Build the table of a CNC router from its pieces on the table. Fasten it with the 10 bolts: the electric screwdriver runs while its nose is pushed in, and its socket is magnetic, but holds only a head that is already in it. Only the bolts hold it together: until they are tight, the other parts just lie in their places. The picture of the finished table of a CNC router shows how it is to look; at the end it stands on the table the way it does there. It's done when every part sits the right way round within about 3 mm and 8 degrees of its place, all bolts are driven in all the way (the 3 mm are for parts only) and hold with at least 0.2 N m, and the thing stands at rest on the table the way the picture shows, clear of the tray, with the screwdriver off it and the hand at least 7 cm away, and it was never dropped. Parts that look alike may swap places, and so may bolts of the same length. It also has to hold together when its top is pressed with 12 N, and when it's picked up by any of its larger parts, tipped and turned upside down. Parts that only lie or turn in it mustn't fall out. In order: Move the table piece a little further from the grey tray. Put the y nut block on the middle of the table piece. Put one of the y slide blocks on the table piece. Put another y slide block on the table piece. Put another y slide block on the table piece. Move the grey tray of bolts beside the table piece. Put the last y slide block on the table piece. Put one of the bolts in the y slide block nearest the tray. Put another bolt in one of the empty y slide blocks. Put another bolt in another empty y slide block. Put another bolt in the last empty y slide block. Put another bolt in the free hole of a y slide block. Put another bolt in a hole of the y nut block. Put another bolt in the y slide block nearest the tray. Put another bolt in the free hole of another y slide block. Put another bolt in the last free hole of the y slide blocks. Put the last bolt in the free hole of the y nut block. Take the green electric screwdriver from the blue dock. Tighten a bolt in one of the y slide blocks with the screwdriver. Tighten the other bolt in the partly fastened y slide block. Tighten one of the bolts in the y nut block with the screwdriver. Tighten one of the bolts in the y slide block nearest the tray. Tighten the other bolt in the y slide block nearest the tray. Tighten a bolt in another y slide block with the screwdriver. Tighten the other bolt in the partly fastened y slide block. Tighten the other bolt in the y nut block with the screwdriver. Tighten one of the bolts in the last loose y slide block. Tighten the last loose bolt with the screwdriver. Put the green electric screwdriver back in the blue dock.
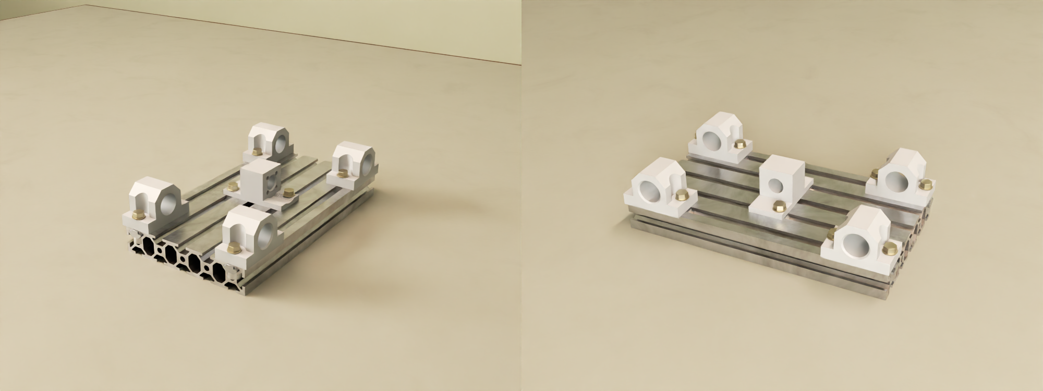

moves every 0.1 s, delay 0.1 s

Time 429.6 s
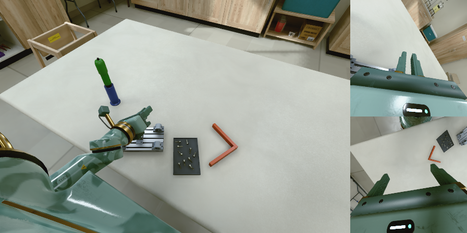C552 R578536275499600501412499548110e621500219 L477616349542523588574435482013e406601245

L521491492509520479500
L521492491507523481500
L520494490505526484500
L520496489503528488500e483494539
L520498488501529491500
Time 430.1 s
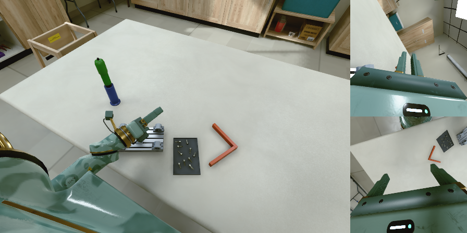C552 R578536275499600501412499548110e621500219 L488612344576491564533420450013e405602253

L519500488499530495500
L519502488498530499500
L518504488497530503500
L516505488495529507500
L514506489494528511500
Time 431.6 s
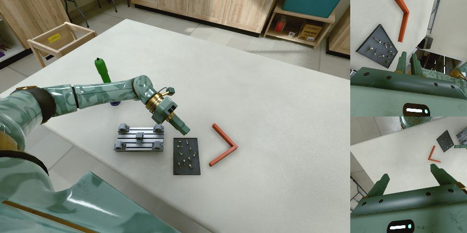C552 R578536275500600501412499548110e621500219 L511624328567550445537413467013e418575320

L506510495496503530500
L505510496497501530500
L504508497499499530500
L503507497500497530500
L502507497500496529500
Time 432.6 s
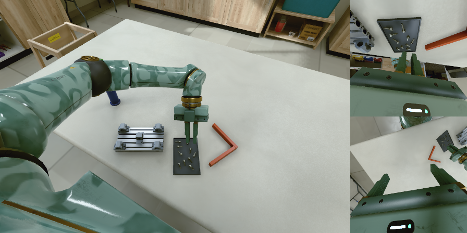C552 R578536275500600501412499548110e621500219 L514634325500580440598487482013e450567331

L501515499
L500512500500500501500
L500506500
hold
hold
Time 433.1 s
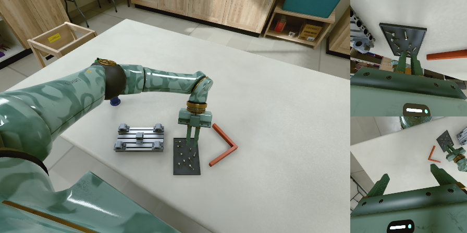C552 R578536275500600501412499548110e621500219 L515640325491580441599500486013e458568330

hold
hold
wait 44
L499502499
L498506498
L498510497
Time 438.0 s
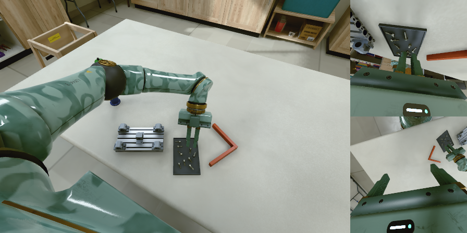C552 R578536275499600501412499548110e621500219 L515641325492580441599500486013e457568330

L499513497
L499514498
L499512499
L499508499
hold
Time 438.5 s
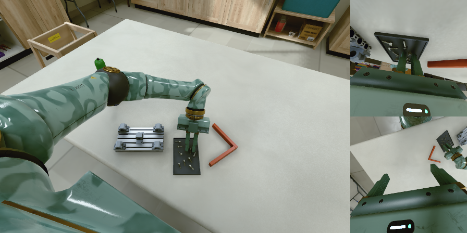C552 R578536275499600501412499548110e621500219 L514648324492580440599500486013e459572328

hold
L500501500500499500487
hold
hold
hold
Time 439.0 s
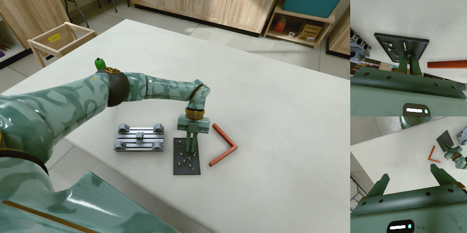C552 R578536275499600501412499548110e621500219 L514648324492580440599500487008e459572328

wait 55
L500500499
L500494499
L499486498500501499500
L498481500503504496500
L498481503506507493500
L498485507510511489500
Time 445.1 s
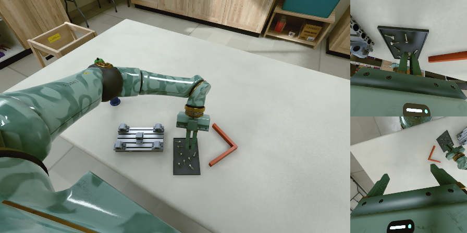C552 R578536275499600501412499548110e621500219 L514641325493583445598495481008e453568331

L496487511513515485500
L493484517513516484500
L489479523514517483500
L485478523514517483500
L483480519514517483500
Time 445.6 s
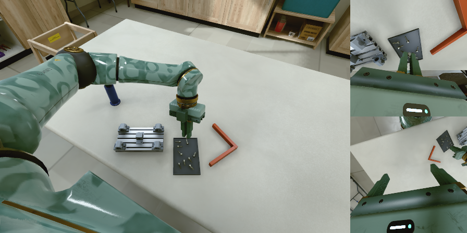C552 R578536275499600501412499548110e621500219 L510632333505594467585478452008e441562333

L482485513514516483500
L480490508514516484500
L477496502514517484500
L475500496514517483500
L473504490514516483500
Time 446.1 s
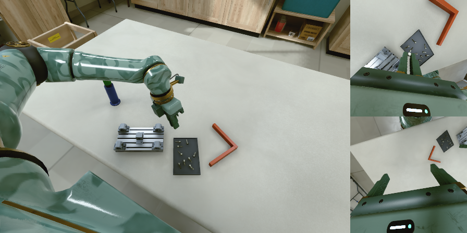C552 R578536275499600501412499548110e621500219 L499626337528595489557474422008e417557328

L471507486513516483500
L470510482513516484500
L470511480513515484500
L476509483514515483500
L484507488514516483500
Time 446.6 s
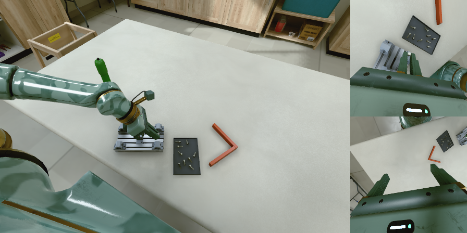C552 R578536275499600501412499548110e621500219 L483631328555584501524486404008e392552312

L491508492512515486500
L496511496509511489500
L498514499506506493500
L500515500
L500509500
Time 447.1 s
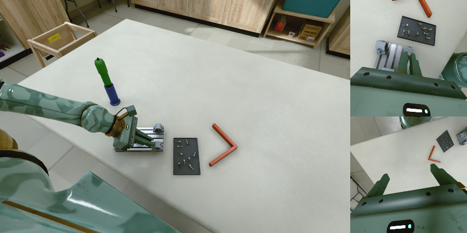C552 R578536275499600501412499548110e621500219 L479638325571571503503501400008e388551307

hold
L500500500
hold
hold
hold
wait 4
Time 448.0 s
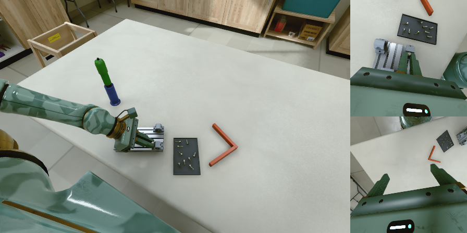C552 R578536275499600501412499548110e621500219 L479638325571571503503501400008e388552307

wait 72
L499500499
L498502498
L498502499
L499502500
hold
L499501500
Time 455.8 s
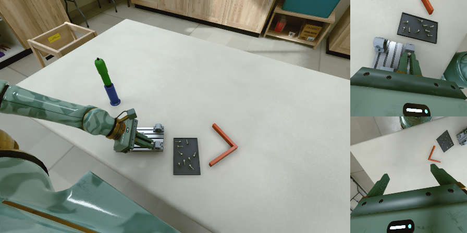C552 R578536275499600501412499548110e621500219 L479639325571571503503501400008e388552307

L499501500
L499502500
hold
L500502499
L500503499
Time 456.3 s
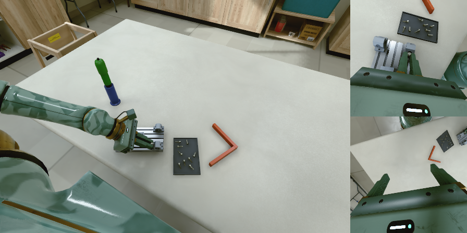C552 R578536275499600501412499548110e621500219 L478640325571571503503501400008e388553307

L500500500
hold
hold
hold
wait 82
L500499499
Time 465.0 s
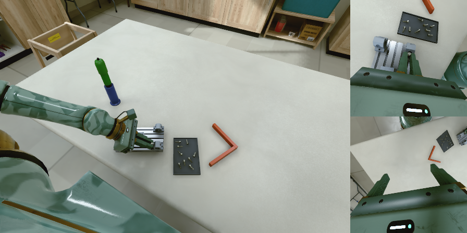C552 R578536275499600501412499548110e621500219 L478640325571571503503501400008e388553307

L501498499
hold
L500499499
L500500499
hold
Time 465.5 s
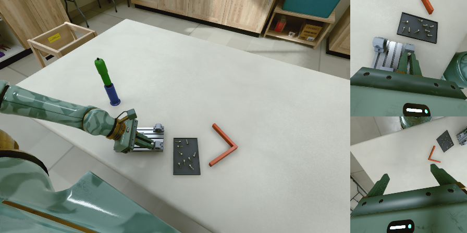C552 R578536275499600501412499548110e621500219 L479640325571571503503501400008e388552307

L501500500
L500500501
L499500500
hold
L499500499
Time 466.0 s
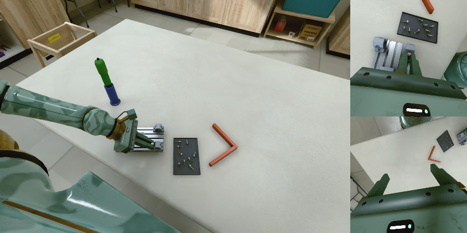C552 R578536275499600501412499548110e621500219 L478640325571571503503501400008e388553307

L500500499
hold
L501500500
L501500500
hold
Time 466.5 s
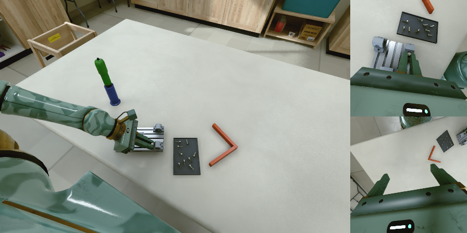C552 R578536275499600501412499548110e621500219 L479640325571571503503501400008e388553307

L500499500
hold
L499500500
hold
hold
L500501500
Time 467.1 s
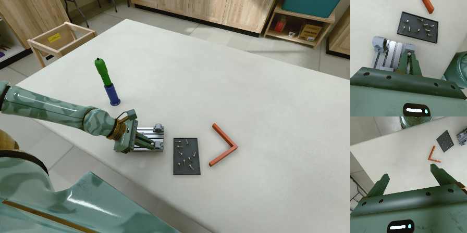C552 R578536275499600501412499548110e621500219 L479640325571571503503501400008e388553307

hold
L499501499
hold
hold
L500500500
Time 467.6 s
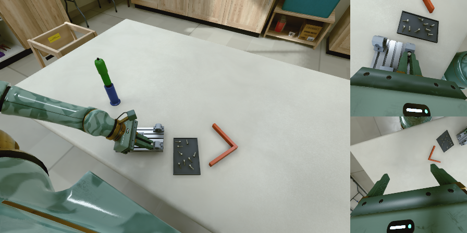C552 R578536275499600501412499548110e621500219 L478641325570571503503501400008e388553307

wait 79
L500499499500500500514
L500499499500500500509
L500500500
hold
hold
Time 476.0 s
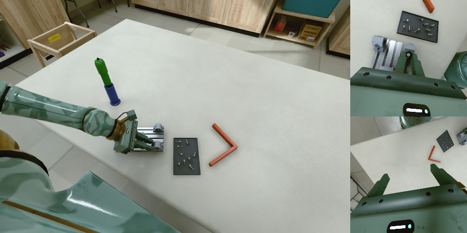C552 R578536275499600501412499548110e621500219 L478641325570571503503501400017e389553307

hold
hold
hold
hold
hold
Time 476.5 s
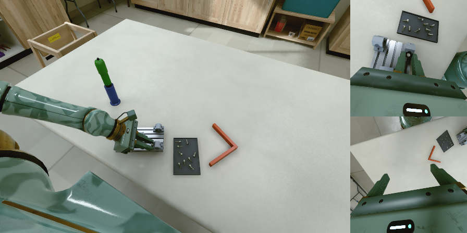C552 R578536275499600501412499548110e621500219 L478641325570571503503501400017e389553307

hold
hold
hold
hold
hold
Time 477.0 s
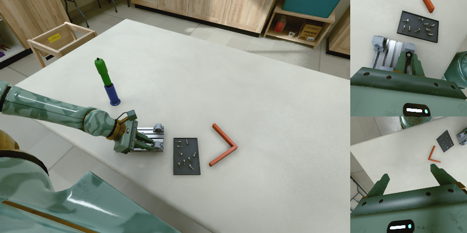C552 R578536275499600501412499548110e621500219 L478641325570571503503501400017e389553307

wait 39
L499497499
L497490499
L495484498498499500500
L497482497490496501500
L503483494482494503500
L510488492477491505500
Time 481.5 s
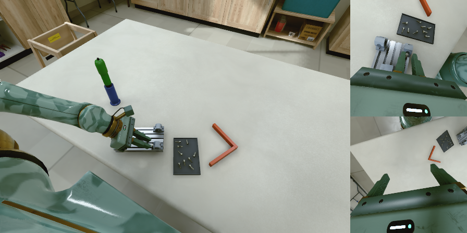C552 R578536275499600501412499548110e621500219 L477634324570572499507491401017e386549306

L516491491474489506496
L519493490474487508500
L519494490476485510500
L520495490477484511500
L520496491478483511500
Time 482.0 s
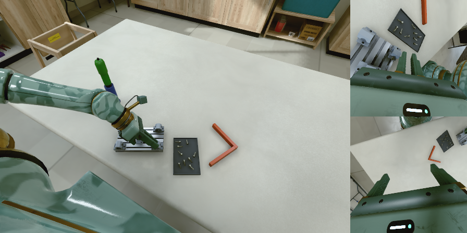C552 R578536275500600501412499548110e621500219 L485630320564575481530453417013e391552311

L519497492479482512500
L517498493480482513500
L517498493481481513500e518506513
L517499493482480513500
L517500492483479513500
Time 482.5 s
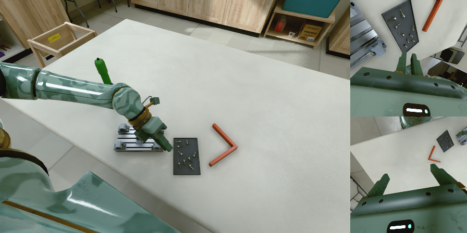C552 R578536275500600501412499548110e621500219 L496629316555578470565437457013e400557318

L517501492483479513500
L515502493484479514500
L514502494484478514500
L514502493484478513500
L514503493485478513500
